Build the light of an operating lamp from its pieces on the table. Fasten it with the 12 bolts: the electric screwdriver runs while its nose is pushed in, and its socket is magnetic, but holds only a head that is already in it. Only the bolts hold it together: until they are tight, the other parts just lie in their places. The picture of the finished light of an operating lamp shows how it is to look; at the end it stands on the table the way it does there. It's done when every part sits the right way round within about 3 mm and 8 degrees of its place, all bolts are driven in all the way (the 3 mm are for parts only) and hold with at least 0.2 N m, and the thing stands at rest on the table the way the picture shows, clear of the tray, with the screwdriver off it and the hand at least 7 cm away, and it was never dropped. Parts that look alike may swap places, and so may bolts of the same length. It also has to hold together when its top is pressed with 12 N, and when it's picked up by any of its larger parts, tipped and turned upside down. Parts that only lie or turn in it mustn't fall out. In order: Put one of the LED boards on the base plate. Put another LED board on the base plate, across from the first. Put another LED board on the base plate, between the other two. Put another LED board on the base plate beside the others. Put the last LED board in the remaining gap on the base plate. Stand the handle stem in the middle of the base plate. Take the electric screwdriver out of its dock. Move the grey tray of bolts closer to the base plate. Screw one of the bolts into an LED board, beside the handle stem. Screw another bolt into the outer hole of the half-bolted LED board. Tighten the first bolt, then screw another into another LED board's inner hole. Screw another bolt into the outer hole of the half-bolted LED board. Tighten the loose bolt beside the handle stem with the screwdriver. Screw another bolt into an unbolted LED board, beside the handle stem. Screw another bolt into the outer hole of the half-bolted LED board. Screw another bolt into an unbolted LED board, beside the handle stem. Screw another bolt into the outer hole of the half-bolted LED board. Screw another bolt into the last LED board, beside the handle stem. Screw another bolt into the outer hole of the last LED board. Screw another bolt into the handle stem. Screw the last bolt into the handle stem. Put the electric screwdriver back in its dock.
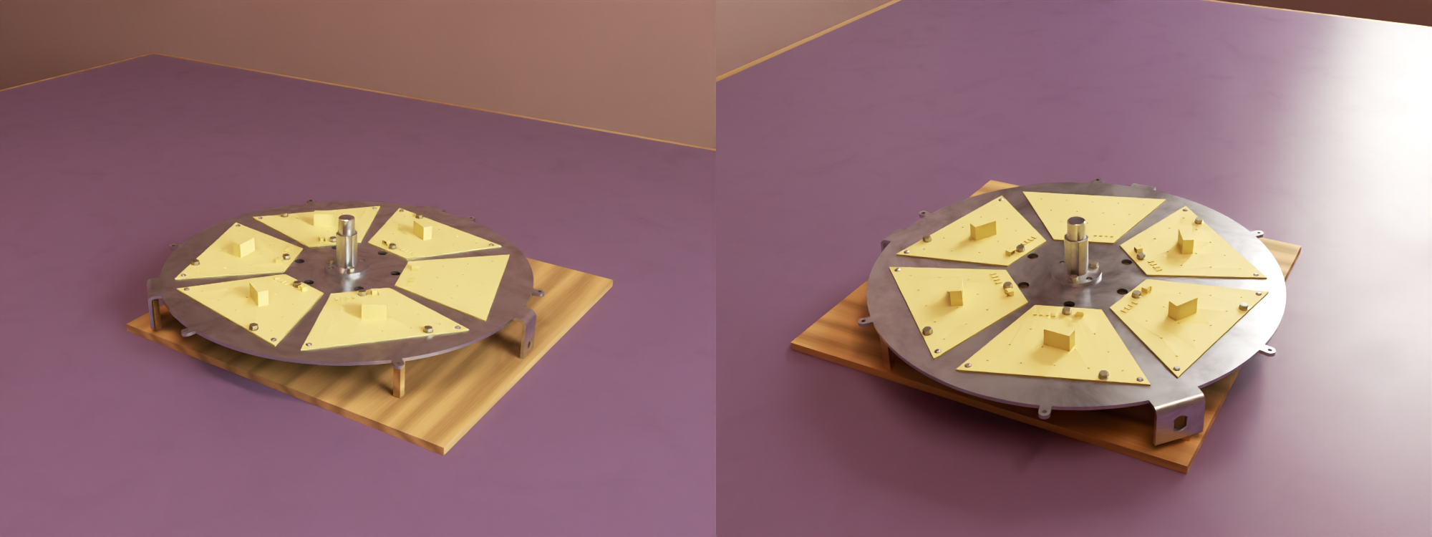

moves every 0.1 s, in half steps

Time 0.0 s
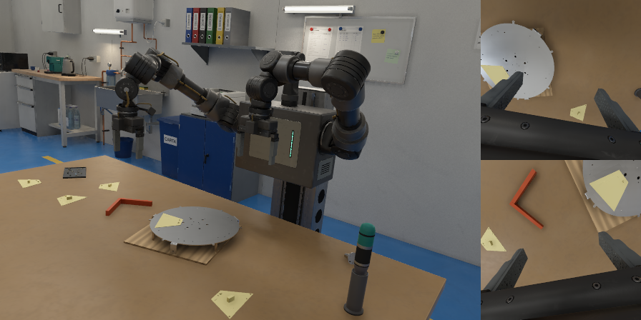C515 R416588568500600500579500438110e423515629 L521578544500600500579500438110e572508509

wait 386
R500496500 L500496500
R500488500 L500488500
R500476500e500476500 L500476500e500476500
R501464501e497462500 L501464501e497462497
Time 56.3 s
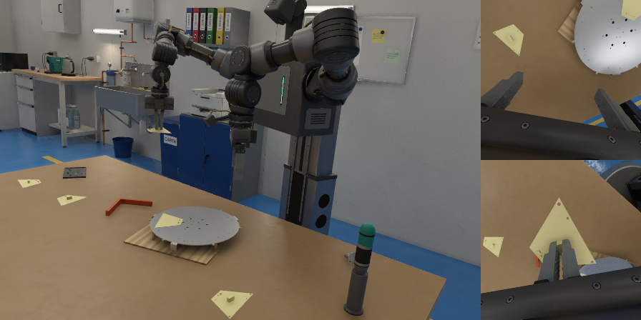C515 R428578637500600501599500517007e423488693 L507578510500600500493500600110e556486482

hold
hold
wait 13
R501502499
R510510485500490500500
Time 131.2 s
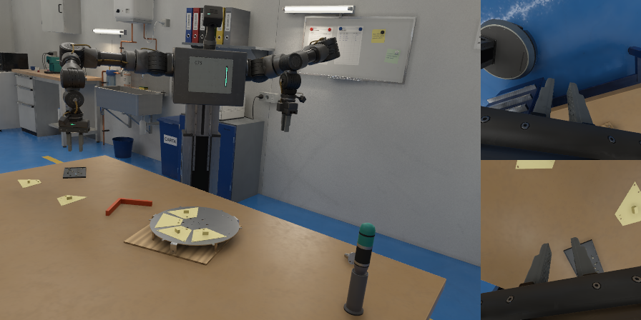C515 R337611646500600501401500484032e318516696 L559579680500600499534499406022e603488718

R397542498499486501494
R395544499499488501500e492524515
R395544499499488501500
R395544499500486500500
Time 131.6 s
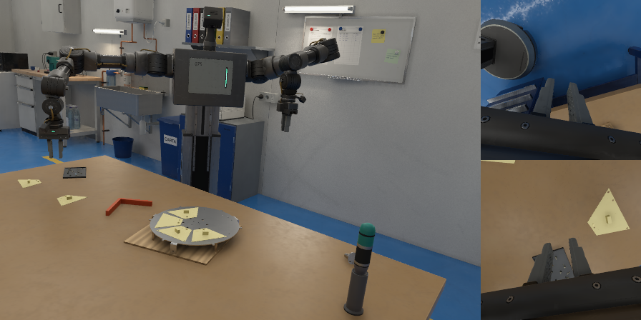C515 R319619646500600501403500476026e317520699 L559579680500600499534499406022e603488718

R397540498499486501500
R397542498499486501500
R407548497499488501500e521534467
R431564496500490500500
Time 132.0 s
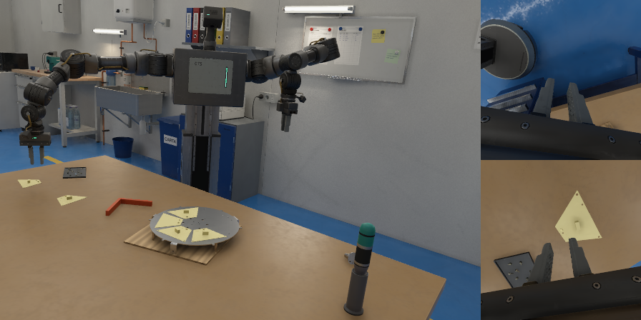C515 R297628646500600500406500467026e319524694 L559579680500600499534499406022e603488718

R455576499
R482568498
R496548498
R503522500
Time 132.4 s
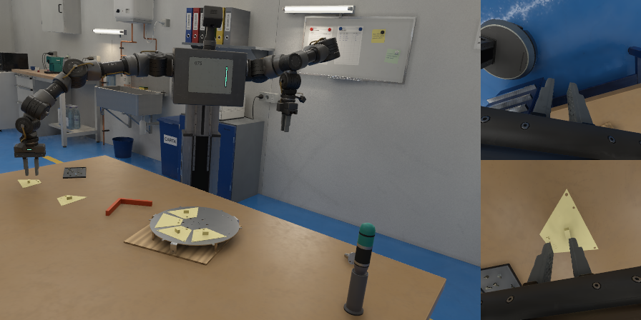C515 R293640646500600501406500465026e325533687 L559579680500600499534499406022e603488718

hold
hold
hold
hold
hold
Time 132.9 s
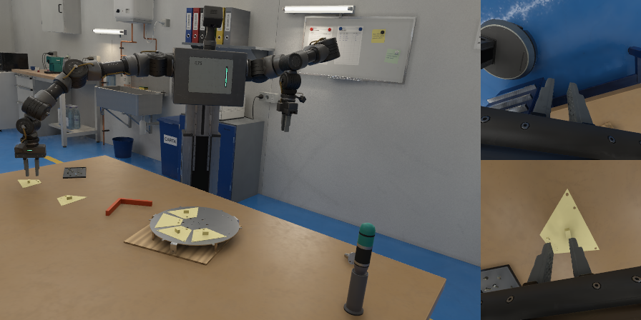C515 R293640646500600500406500465026e325534687 L559579680500600499534499406022e603488718

R500500500
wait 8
R500500500
R493506496
R486510488
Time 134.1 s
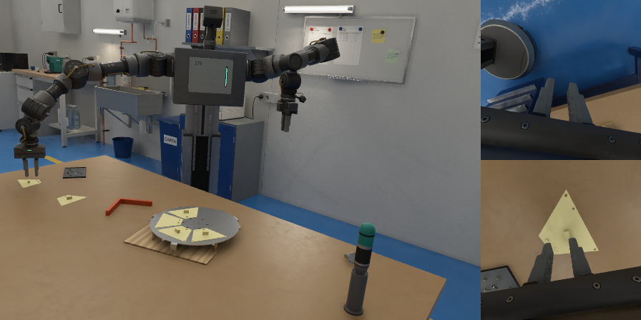C515 R292641645500600500406500465026e325535687 L559579680500600499534499406022e603488718

R485518484
R488524487
R495528494
R497524500e514532495
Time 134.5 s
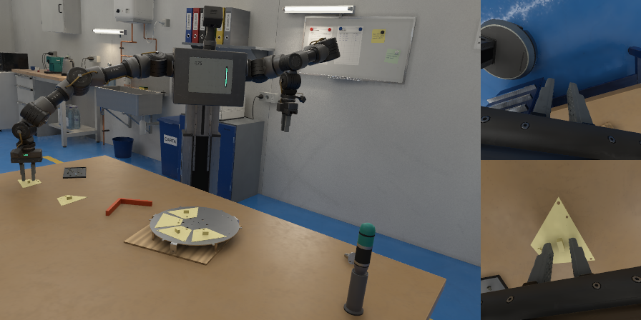C515 R290645643500600501406500465026e330541682 L559579680500600499534499406022e603488718

R499516501
hold
hold
R500498500499500501474
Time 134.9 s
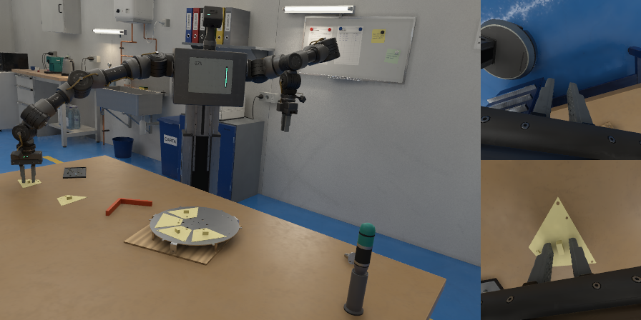C515 R290647643500600500406500465026e331544682 L559579680500600499534499406022e603488718

hold
hold
hold
hold
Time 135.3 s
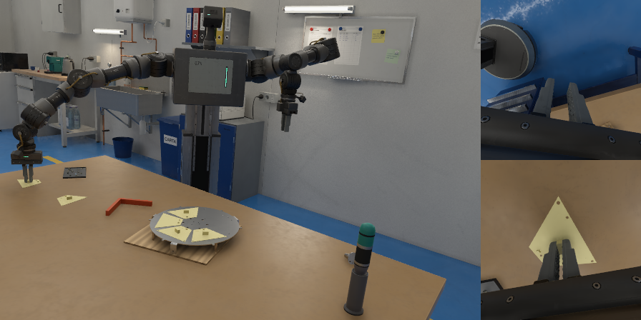C515 R290647643499600500406499465007e330544683 L559579680500600499534499406022e603488718

hold
hold
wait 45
R500498500
R501482499
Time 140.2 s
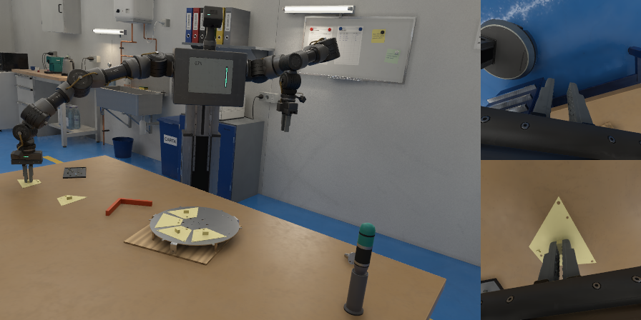C515 R290646643499600500406499465007e330543683 L559579680500600499534499406022e603488718

R501458499
R506430500
R517412503
R545414504
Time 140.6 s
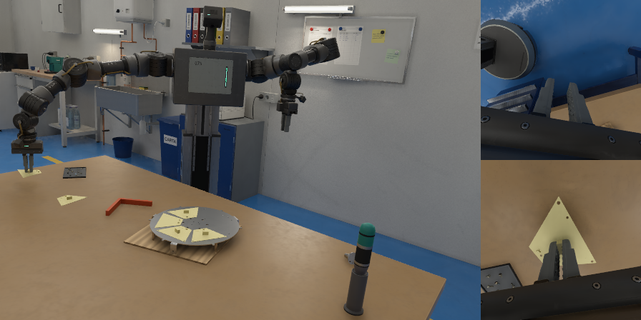C515 R292633643499600499406499465007e325533687 L559579680500600499534499406022e603488718

R573428505
R592446504
R602452503
R603456502
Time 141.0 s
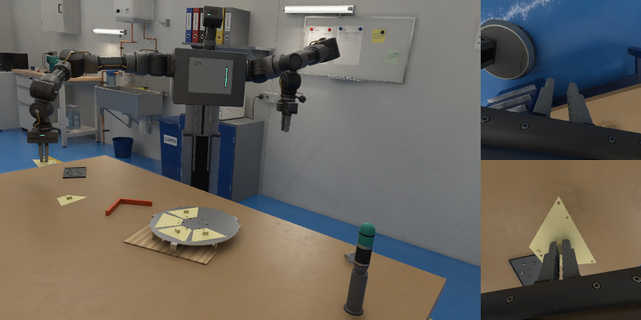C515 R307623644499600499406499465007e318523696 L559579680500600499534499406022e603488718

R602458503
R602460503
R605460503
R605458503e506484486
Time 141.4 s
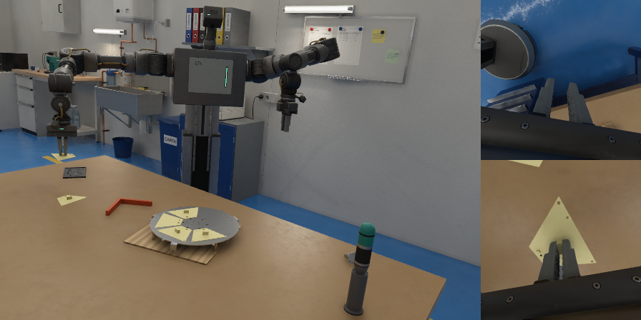C515 R330614645499600499406499465007e317521698 L559579680500600499534499406022e603488718

R603456505
R602456503
R600458505
R600458502
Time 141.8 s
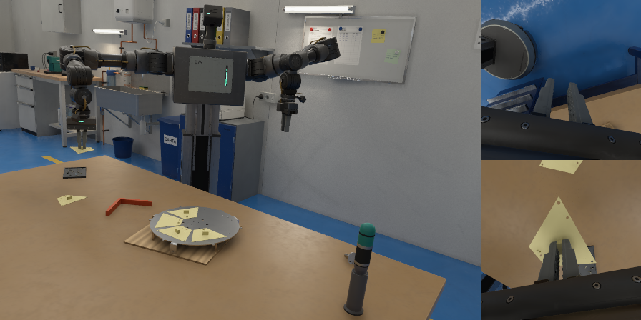C515 R349605645499600499406499465007e319518694 L559579680500600499534499406022e603487717

R605458503e528476454
R605458503501500499500e536460447
R603458505e541450445
R603456505e547444442
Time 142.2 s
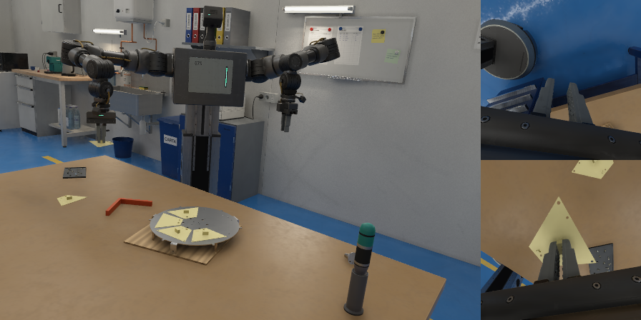C515 R369597646499600499406499465007e325512685 L559579680500600499534499406022e603488718

R603454505
R603456505e560446441
R600460505e565444444
R599458503
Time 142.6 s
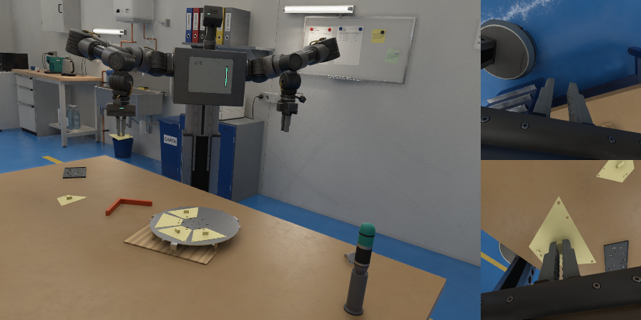C515 R387590646499600500406499465007e337501673 L559579680500600499534499406022e603488718

R602456503
R600458505e577458453
R593460503
R574468502e562458472
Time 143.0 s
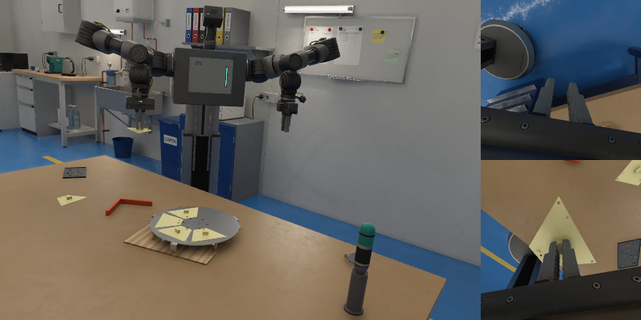C515 R408581647499600500406499465007e352493664 L559579680500600499534499406022e603488718

R554478502e550460483
R527488502
R510496502
hold
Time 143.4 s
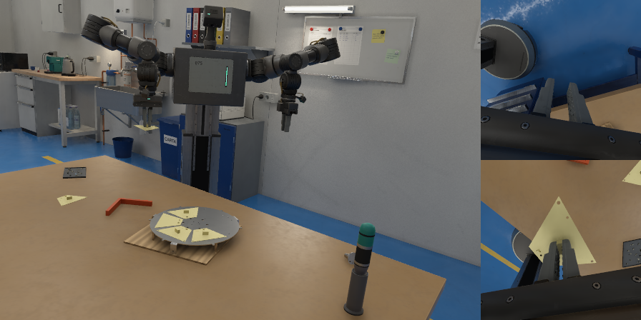C515 R413579647499600500406499465007e358487662 L559579680500600499534499406022e603488718

hold
R500500500
hold
hold
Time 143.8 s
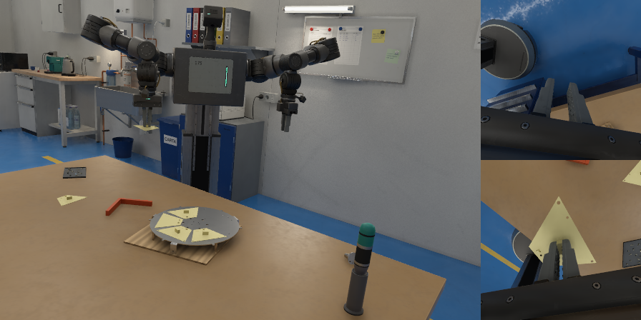C515 R413579647500600500406500465007e358487662 L559579680500600499534499406022e603488718

hold
hold
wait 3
R504500499 L503500503 B500500506
R514500495500496500500 L511500512500496500500 B500500519
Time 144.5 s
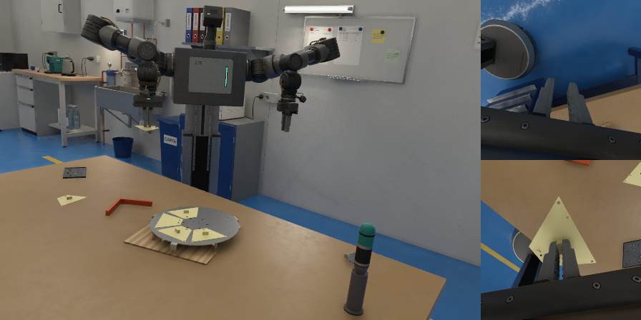C515 R414579647500600500406500465007e359487661 L559579680500600499535499406022e603488718

R534498487500492500500 L526500528500492500500 B500500535
R554498485500488500500 L540500542500488500500 B500500548
R564498487500486500500 L542502551499488501500 B500500559
R561498492499488501500 L537502551499488501500 B500500568
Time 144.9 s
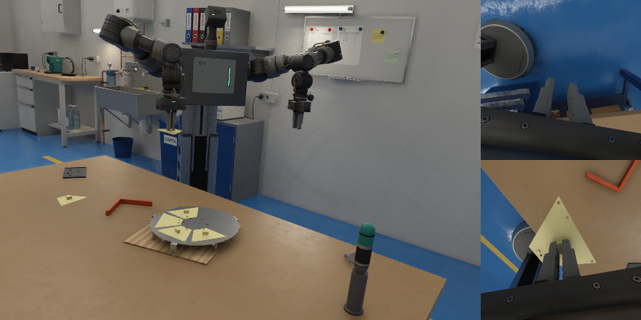C515 R443579639500600500417500444007e382487646 L578579705500600498555499417022e613489746

R550498495499490501500e551490490 L525500545500490500500 B500500574
R537498496499492499500 L514498536501490499500 B500500578
R524500499500494500500 L506498524 B500500577
R510500502 B500500571
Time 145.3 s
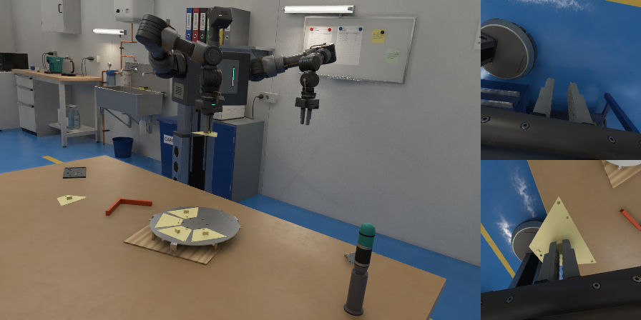C515 R480579639499600499435499424007e420486632 L591579739501600498576499435022e617491787

R492500500500502500500 L497500494500502500500 B500500564
R476500495500504497500 L494500479500504500500 B500500556
R465500492500508497500 L490498466500506500500 B500500543
R454500489500510500500 L489498453500510500500 B500500529
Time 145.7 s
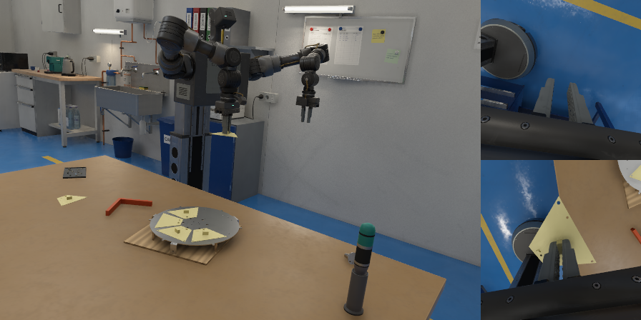C515 R495579642500600499444500417007e440486626 L594579754500600498583499444022e612491810

R442500485501512501500 L489498442500512500500e498484436 B500500514
R437502485501512501500 L489498436500514500500 B503500503
R441502487500512500500 L489498442501512499500 B511500499
R458502490500508500500 L490500457500508500500 B520500499
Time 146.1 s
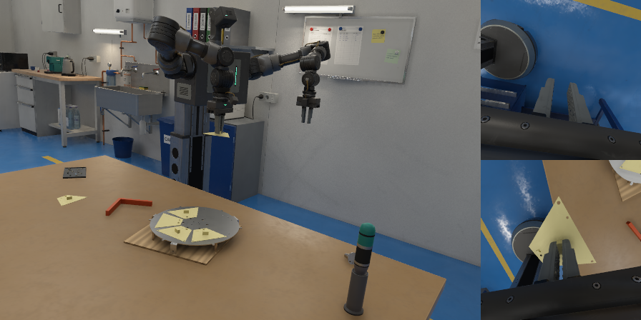C515 R487578639500600499439500421007e434487623 L594578743501600499579499438022e612488800

R482502492 L501502475500504500500 B530500500
R499502496501502501500 L506506489 B538500500
B546500500
B552500500
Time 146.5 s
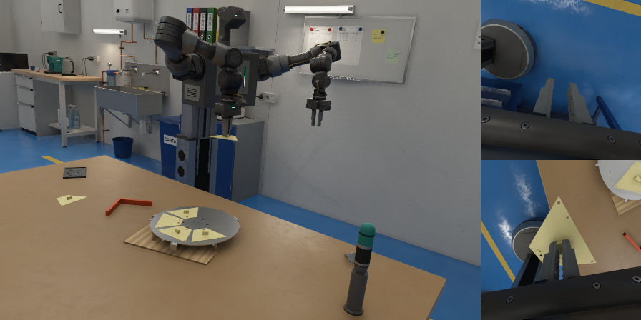C515 R497579626500600500438500422007e441487612 L606579729500600499578499438022e622488786

B560500500
B565500500
B568500500
B571500500
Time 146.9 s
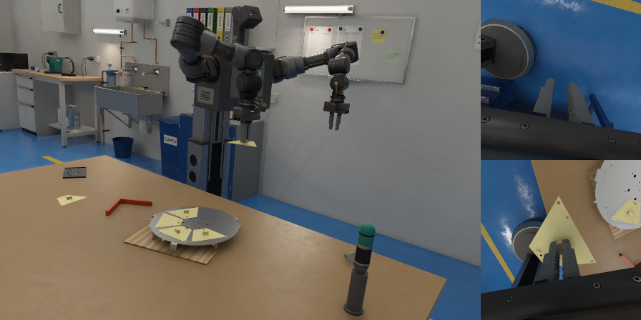C515 R516579606500600500438500422007e459487593 L624579710501600499578499438022e640488767

B573500500
B574500501
B573500501
B570500500
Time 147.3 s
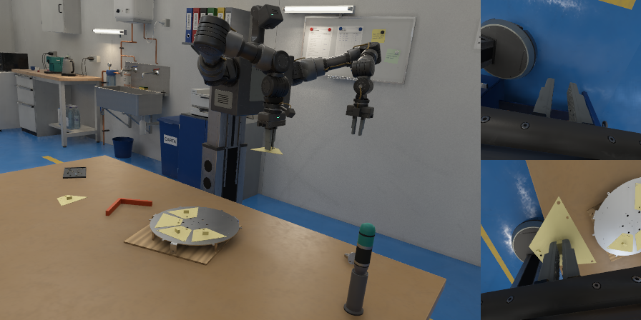C515 R537579584500600500438500422007e480487571 L645579688500600499578499438022e661488746

B566500500
B563500500
B556500501
B549500500
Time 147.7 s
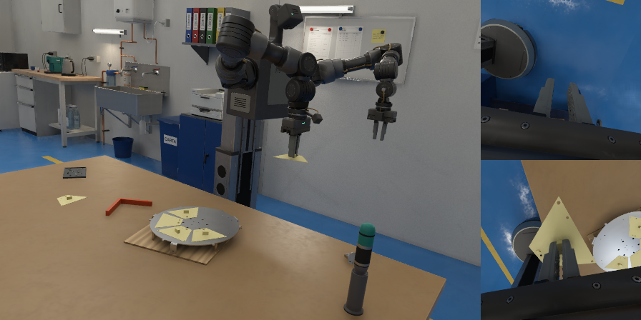C515 R555579566500600500438500422007e498487552 L663579670500600499578499438022e679488727

B543500500
B535500500
B525500501
B516500500
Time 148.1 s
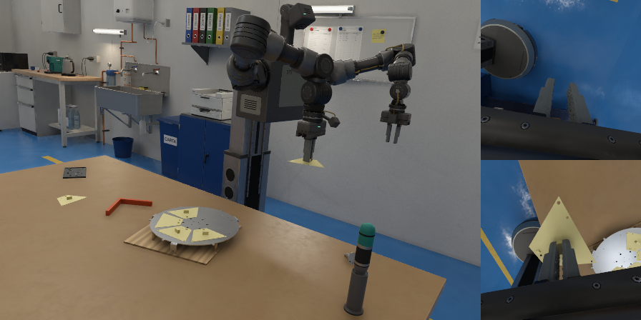C515 R565579556500600500438500421007e509487541 L672579660500600499578499438022e690488716

hold
R493496504 L496496501500502500500 B501500495
R484498501499502499500 L493496493500504500500 B500500487
R473500498500506500500 L492498477500506500500 B500500475
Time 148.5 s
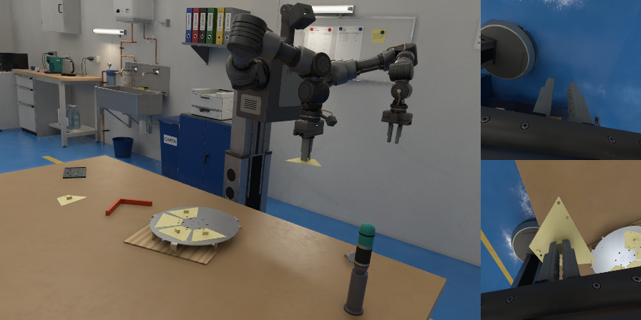C515 R560578556500600499436499424007e507487540 L672579656500600499576499435022e691488712

R462502492500510500500 L490500460500508500500 B500500465
R454502491500510500500 L487500451500510500500 B500500456
R452500496500510500500 L482498454500510500500 B500500447
R455500501500508500500 L480498461499510499500 B499500440
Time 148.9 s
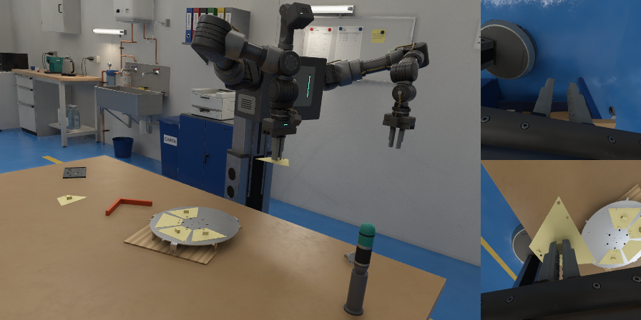C515 R534579555500600500422500438007e482489547 L663579631500600499561499421022e691488686

R457498504500508500500e459500511 L481498465499508499500 B499500432
R463500504500508500500 L483500470500508500500 B500500428
R470500506500508500500 L484500474500506500500e481492471 B500500422
R474500505501506501500 L484500477500506500500 B500500419
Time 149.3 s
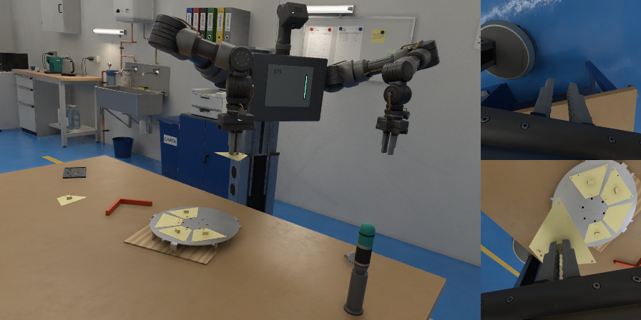C515 R500579562500600500408500461007e447489566 L644579601500600499539499408022e684487649

R479500506 L486498483 B500500416
R484498509500502500500 L488498490500504500500 B500500415
B500500417
B500500418
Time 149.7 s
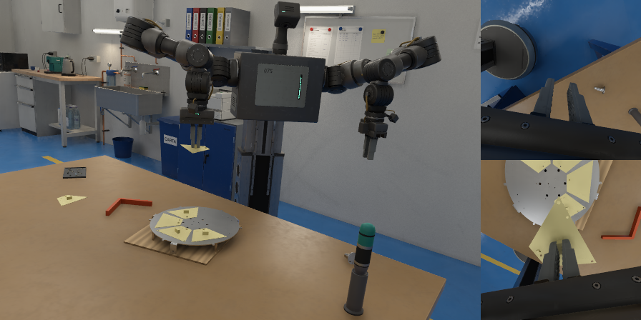C515 R468579577500600500401500486007e417490595 L617579578500600499513499401022e667486614

R504500499 L503500503 B500500420
R506500495 L507500504500498500500 B500500425
R510500490500498500500 L512500507500496500500 B500500430
R516498488500496500500 L520500509 B500500436
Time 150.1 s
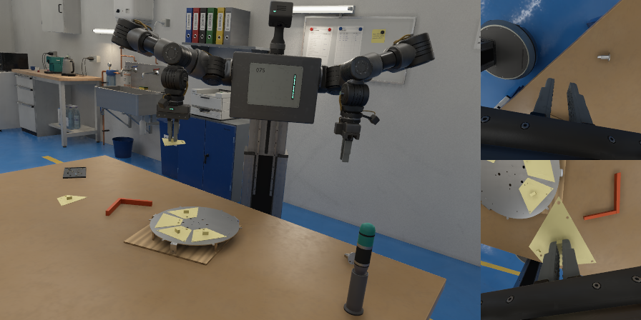C515 R449579592500600500400500504007e401490623 L596579566499600499495499400022e649486589

R519498485500494500500 L524500511499494501500 B500500443
R523498481500494500500 L531500512499494501500 B500500452
R528500474500492500500 L536500513500492500500 B500500461
R529500470500492500500 L541500514500492500500 B500500471
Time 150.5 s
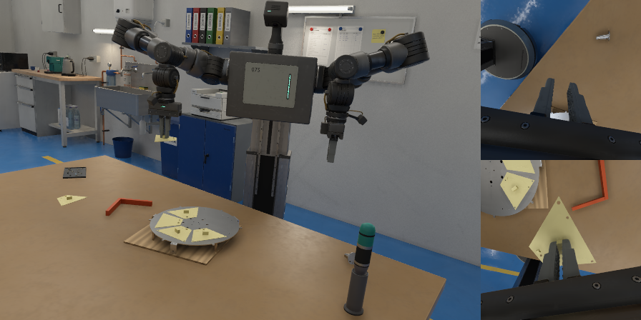C515 R439579603500600500401500515007e396489639 L583579561499600499484499401022e639487577

R529500467500490500500 L543500514500490500500 B500500481
R531498466500490500500 L543500514500490500500 B500500491
R531498466500490500500 L543500514500490500500
R528498471499492501500 L538500514500492500500
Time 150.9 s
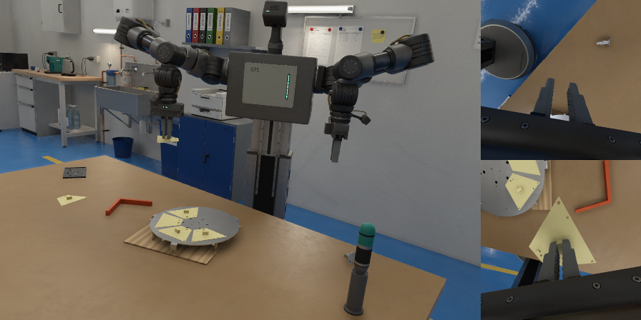C515 R442579600500600500401500512007e399488637 L587579562499600499487499401022e643488577

R519500479 L528500509500494500500
R510500488500496500500 L514500506
hold
hold
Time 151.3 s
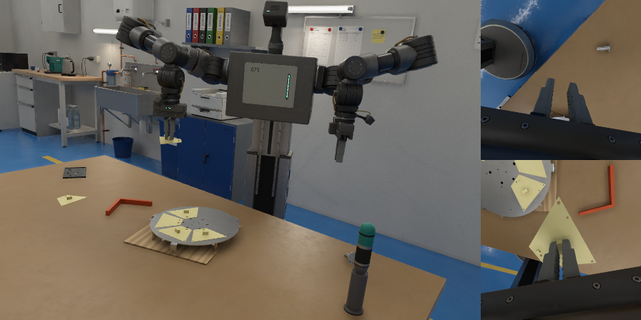C515 R445579597500600500400500509007e402488633 L591579564499600499490498400022e647488578

hold
hold
hold
hold
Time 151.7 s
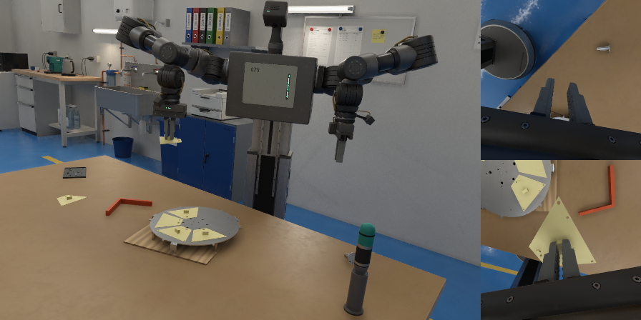C515 R445579597500600500400500509007e402488633 L591579564499600499490499400022e647488578

hold
hold
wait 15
R509508495500512500500
R520520487500530500500
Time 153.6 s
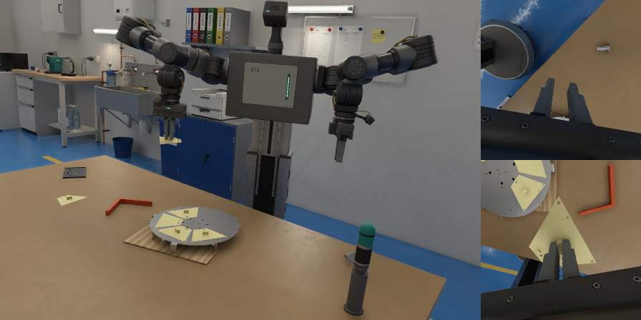C515 R445579597500600500401500511007e402488633 L591579564499600499490498400022e647488578

R536536477500552500500
R548548472500568500500
R553554466500580500500
R558558465500584500500e546538438
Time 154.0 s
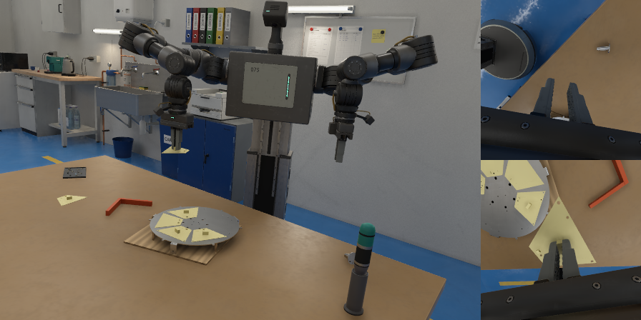C515 R454588591499600501414499551007e408494622 L591579564499600499490499400022e647488578

R555556465500586500500
R556558466497586500500
R558556465497586500500
R558560465500586500500
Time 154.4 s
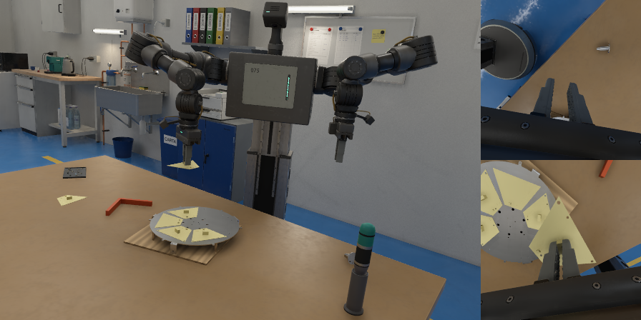C515 R465599585499600500456499590007e417503611 L591579564499600499490498400022e647489579

R556558464500586500500e554550452
R556558464500586500500
R556556464499584499500
R556556464499586499500
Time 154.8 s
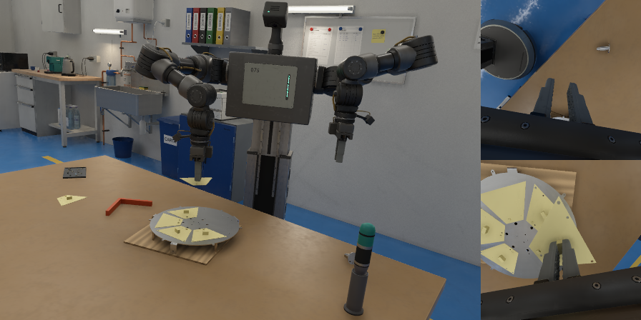C515 R474609578500600501505499600007e428513603 L591579563499600499490498400022e647489579

R556556464497586500500
R556560464499586501500e562558472
R551564466500578500500
R545570472500566500500
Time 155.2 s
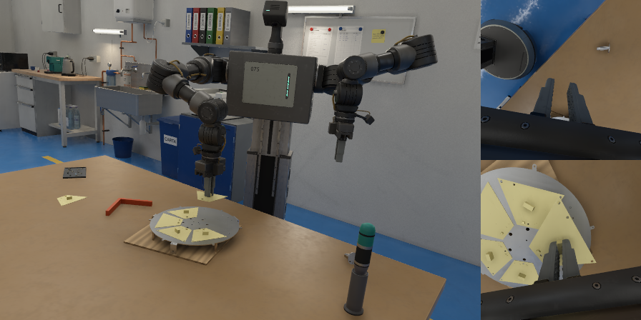C515 R486622570500600501563499577007e439525597 L591579564499600499490498400022e647488578

R527566483499542499500
R512552492
R500528497
R499512501
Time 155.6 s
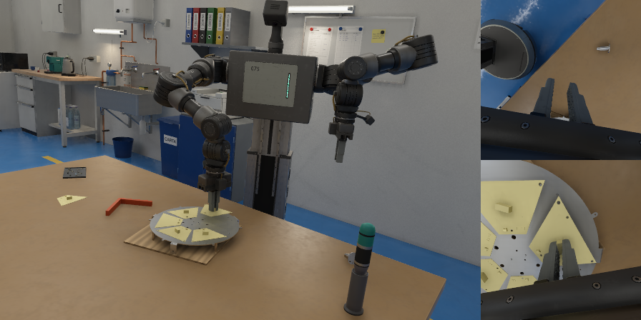C515 R490633568501600500577499564007e444534597 L591579564499600499490499400022e647488578

hold
hold
R500500500
hold
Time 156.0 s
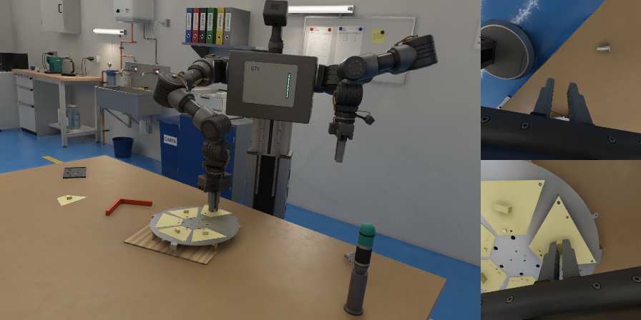C515 R490633568501600500576500565007e444534597 L591579564499600499490499400022e647488578

hold
hold
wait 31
R499502501
R496508507
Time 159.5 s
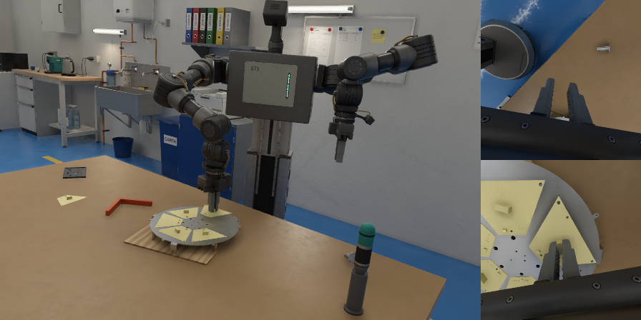C515 R490633568501600500576499565007e444534597 L591579564499600499490499400022e647488578

R494514508
R494516508
R494512505
R496508504
